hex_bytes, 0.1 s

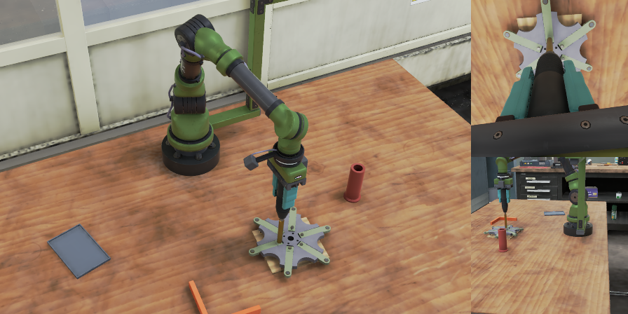R 141 1098 1055, 0 100 0, -45 0 89, 36. Camera 1290, 2 68 74, 100 -3 0

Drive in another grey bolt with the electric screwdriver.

7F380F7B4800800800BB9
